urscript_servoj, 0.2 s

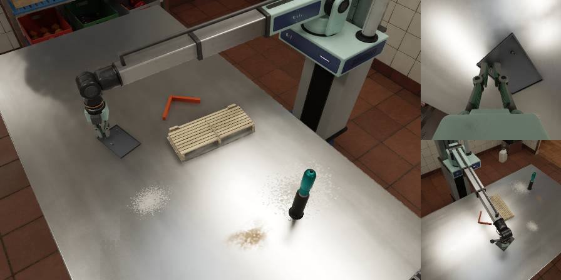R joints 8 86 260 260 0 -85 -70, 1020 -130 31, 1 0 -100, -89 46 -1, 12. Torso joints 605. Base. Camera 1202 821 987, -38 -54 -75, -82 58 0
servoj([0.1343, 1.4929, 0.260, 0.260, 0.0019, -1.4909, -1.2216])
rq_move(223)
set_torso([0.605])
set_base([0.000, 0.000, 0.0000])

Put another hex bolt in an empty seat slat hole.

servoj([0.1331, 1.4826, 0.260, 0.261, 0.0024, -1.4794, -1.2202])
